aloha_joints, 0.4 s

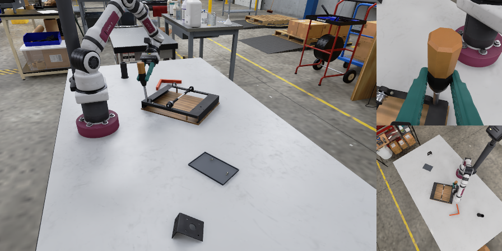R joints -39 43 96 -54 118 -44, 222 104 161, -46 -70 -54, -79 60 -10, 30. Camera 53 -998 575, 29 81 -52, 94 -33 1
[-0.687, 0.757, 1.684, -0.944, 2.053, -0.764, 0.38]

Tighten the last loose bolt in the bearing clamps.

[-0.767, 0.780, 1.680, -0.971, 2.091, -0.624, 0.02]
